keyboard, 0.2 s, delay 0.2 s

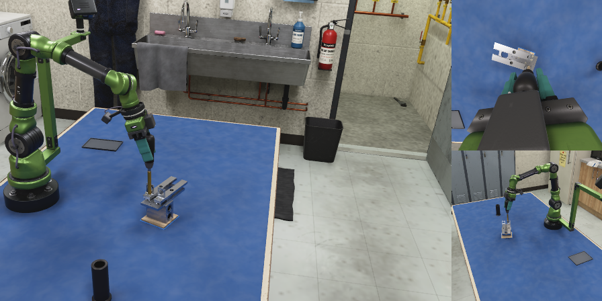R -191 587 1206, 31 95 1, 0 1 -100, 40. Camera 832, 3 42 91, 100 -6 0

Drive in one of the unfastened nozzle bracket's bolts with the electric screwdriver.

> f3 x40
